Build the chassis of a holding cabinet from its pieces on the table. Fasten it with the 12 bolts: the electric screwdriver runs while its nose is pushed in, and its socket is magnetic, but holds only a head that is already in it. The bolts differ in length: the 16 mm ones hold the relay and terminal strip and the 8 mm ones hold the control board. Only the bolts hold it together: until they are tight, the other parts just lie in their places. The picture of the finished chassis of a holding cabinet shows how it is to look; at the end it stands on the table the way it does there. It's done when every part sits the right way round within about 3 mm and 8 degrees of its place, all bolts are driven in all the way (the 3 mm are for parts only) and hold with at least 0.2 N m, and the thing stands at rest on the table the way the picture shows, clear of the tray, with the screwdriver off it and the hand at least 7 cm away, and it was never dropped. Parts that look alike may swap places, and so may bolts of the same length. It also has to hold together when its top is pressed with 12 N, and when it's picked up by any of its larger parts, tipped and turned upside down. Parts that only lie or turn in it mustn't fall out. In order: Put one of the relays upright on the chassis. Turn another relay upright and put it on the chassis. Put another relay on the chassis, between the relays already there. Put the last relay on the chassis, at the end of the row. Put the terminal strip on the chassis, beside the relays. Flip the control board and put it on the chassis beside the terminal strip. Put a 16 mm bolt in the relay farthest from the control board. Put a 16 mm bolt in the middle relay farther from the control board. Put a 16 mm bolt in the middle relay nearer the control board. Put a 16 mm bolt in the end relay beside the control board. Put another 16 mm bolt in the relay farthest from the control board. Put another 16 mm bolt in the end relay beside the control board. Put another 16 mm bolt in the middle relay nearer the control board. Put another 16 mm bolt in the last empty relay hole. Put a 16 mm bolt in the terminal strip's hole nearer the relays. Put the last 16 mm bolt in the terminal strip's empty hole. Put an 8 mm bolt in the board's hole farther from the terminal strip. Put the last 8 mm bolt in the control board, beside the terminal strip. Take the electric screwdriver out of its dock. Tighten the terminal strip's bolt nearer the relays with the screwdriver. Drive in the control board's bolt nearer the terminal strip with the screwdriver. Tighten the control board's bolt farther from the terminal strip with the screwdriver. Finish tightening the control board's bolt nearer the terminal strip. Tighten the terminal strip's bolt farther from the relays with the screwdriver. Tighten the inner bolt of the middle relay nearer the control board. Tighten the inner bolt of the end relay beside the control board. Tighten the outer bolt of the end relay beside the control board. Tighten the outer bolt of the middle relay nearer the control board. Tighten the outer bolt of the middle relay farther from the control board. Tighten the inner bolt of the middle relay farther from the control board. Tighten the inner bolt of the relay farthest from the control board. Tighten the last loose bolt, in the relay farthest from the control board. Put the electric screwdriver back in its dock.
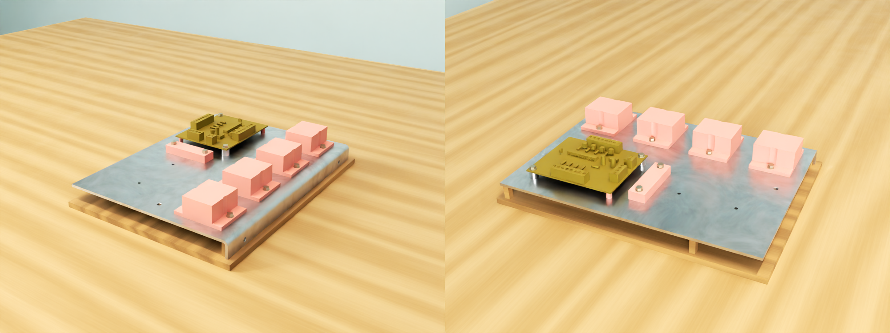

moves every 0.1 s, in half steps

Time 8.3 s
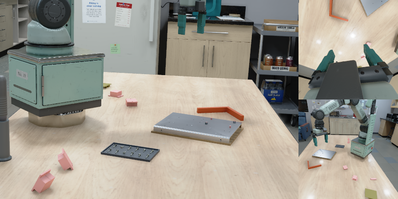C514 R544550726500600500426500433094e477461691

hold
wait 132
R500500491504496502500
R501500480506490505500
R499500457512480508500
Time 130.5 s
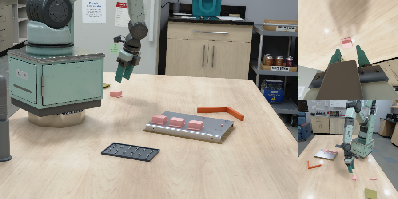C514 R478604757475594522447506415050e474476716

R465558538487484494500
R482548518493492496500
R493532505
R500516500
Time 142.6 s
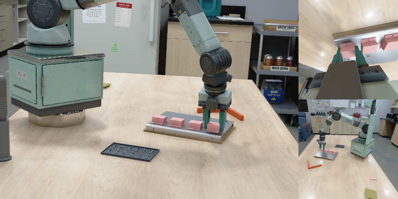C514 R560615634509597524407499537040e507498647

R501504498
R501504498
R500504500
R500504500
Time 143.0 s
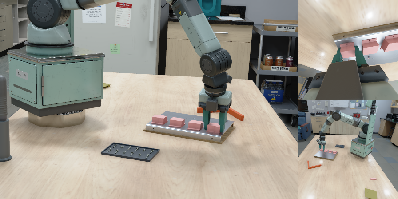C514 R560616634509597524407499537040e507498647

R500504500
hold
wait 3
Re500500491
hold
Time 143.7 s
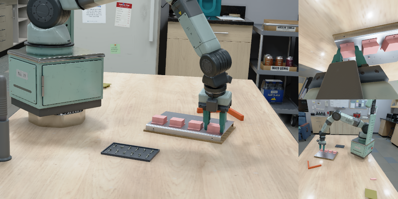C514 R560616634509597524407500537040e507498646

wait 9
R500500500
R500500500499500502514
R500500500500500500510
hold
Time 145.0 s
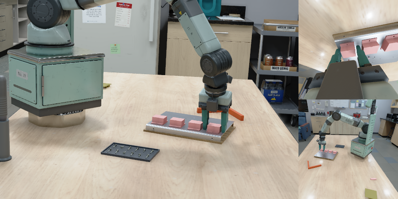C514 R560616634509597524407499537054e507498646

hold
hold
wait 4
Re497498492
hold
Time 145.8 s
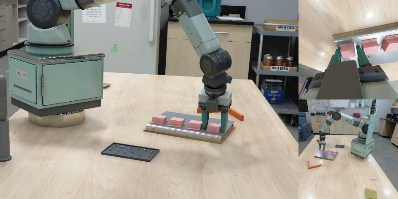C514 R560616634509597524407499537050e507498645

hold
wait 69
R500498500
R500488500
R499472502
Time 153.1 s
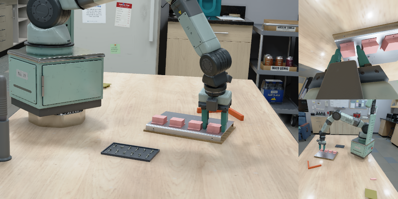C514 R560615634509597524407499537050e506497645

R496448509
R491438522501494503500
R480456553503484504500
R469476583504478502476
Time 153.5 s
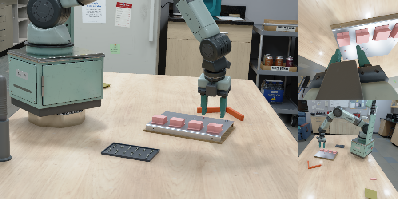C514 R558604640507596525405498532050e503488649

R463492600504474502500
R461498597504472502500
R453500597505472503500
R449500593504472504500
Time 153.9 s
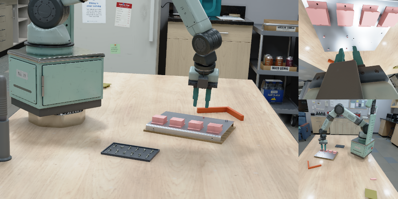C514 R549603662500596529401497512026e501482657

R447500592503472504500
R448498590504474502500
R444498593505474503500
R442498594505474503500
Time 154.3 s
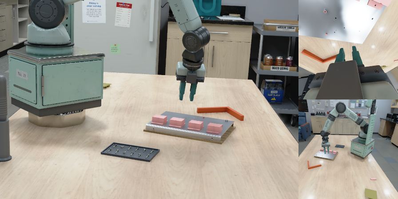C514 R538603682492595531401495491026e498478665

R435498593505472503500
R434496588504472502500
R435496581503474504500
R436498578503474504500
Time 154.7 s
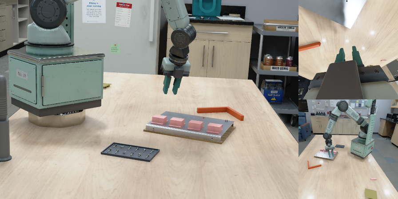C514 R524602702484594531405494471026e495475674

R433498580505474503500
R430500577505474503500
R427500575504474502500
R423498573504474502500
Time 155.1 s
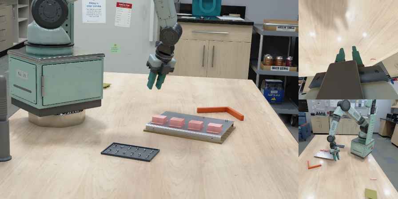C514 R508602719477592530413493452026e493474683

R421498572504472504500
R424500567504472504500
R419502569505472503500
R419502564504474502500
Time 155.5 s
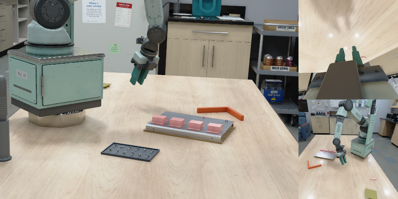C514 R491602735468591527425493434026e489474693

R415500562504474502500
R410498562505472503500
R411500556505472503500
R410500555504470502500
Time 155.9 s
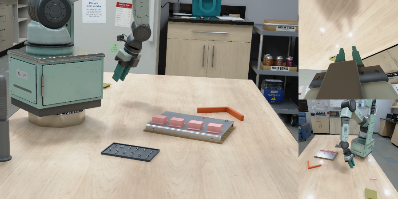C514 R472602748462590522441495420026e484475703

R409500553504472502500
R403502554504472504500
R409502548504472504500
R402500547505468503500
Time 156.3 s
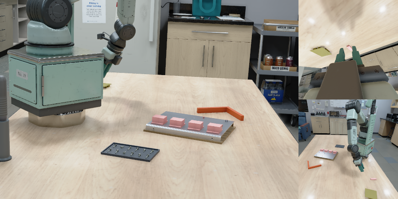C514 R451602760455588516460496408026e476477715

R405502542505470503500
R408510537504472502500
R415522531504474502500
R436530524504480502500
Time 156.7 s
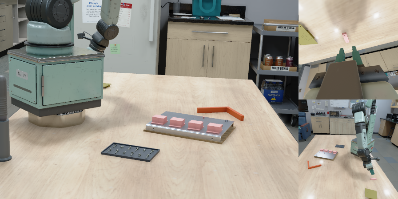C514 R431605769452587508481499402026e467481726

R462530514504488502500
R485524504502496501500
R497514501
hold
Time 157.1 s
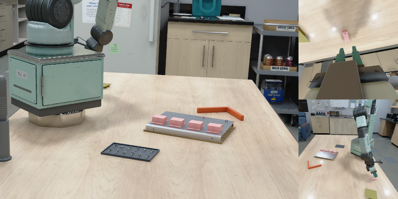C514 R426610770451587506486500401026e466487731

hold
hold
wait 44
R500508500
R501522498
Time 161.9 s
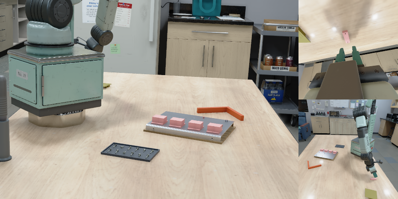C514 R426611771451587507486500401026e467487731

R501532498500498500500
R501532498
R500532500
R502532501
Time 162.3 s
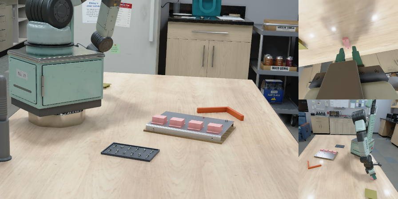C514 R426618770451587506487500401026e468493733

R502526501
R500514500
R500506500
hold
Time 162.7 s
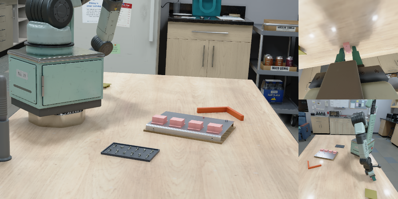C514 R427621770451587506487500401026e469497734

hold
R500498500500500500481
hold
R500500500
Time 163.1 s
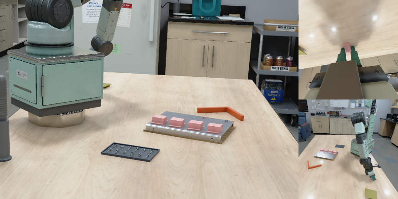C514 R427621770451587506487500401016e469497734

hold
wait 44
R500496500
R500484500
R506468496500498500500
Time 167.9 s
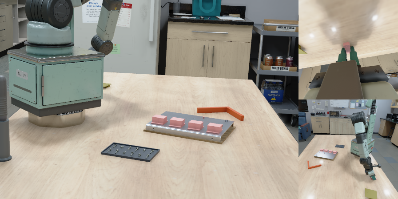C514 R427620770451587506487500401015e469495734

R528452489500492500500
R552446481500486500500
R577458471499480502500e513464469
R596474461499476502500
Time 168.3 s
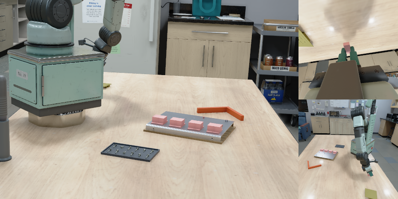C514 R438610766450587502497500400015e470486728

R599488454500474500500
R600496452500474500500
R598500451498474499500
R597500450498474499500
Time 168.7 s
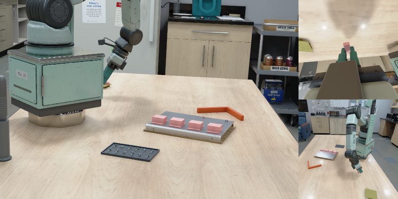C514 R459608755451587492517500401015e478486721

R595500449500474500500
R592500446500474500500
R590498440499474497500
R591498434499474497500
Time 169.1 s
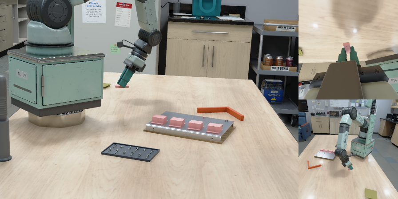C514 R480608743454587482536500407015e485488715

R587500434500476500500
R586502431500474500500
R580502430498474499500
R581502429498476499500
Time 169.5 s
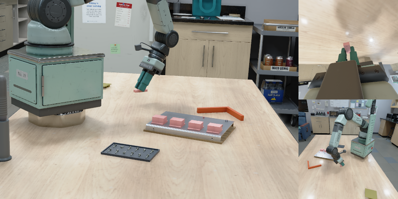C514 R499608727458587473553500415015e492490708

R581502424500476500500
R579502419500476500500
R576502420500476500500
R575500417500474500500
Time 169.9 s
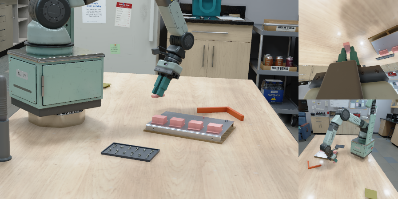C514 R516608710463587466568500426015e498493699

R568500413499474497500
R565500412499474497500
R563498411500474500500
R561498410500476500500
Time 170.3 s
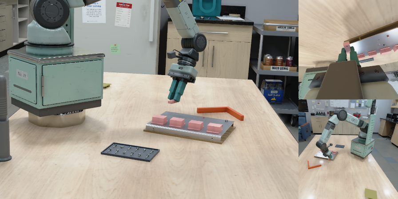C514 R530608690471587460581500441015e502493691

R561500405498476499500
R557502408499476497500
R548506417501478498500
R537510431500480500500
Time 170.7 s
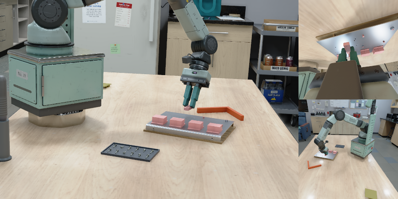C514 R542608670479587455590500456015e505494681

R522518455500486500500
R513524478
R504522491498498499500
R501516498
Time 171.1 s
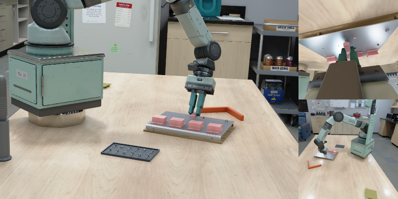C514 R546613663481587454593500462015e507498678

R502508501
hold
hold
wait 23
R497502501501502498500
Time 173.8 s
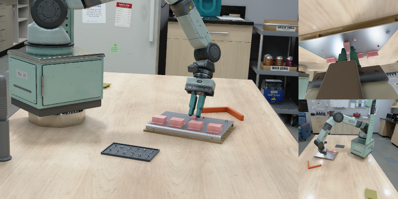C514 R546614664482587454593499462015e507499679

R497504501
R500504500
R500504500
R500504500
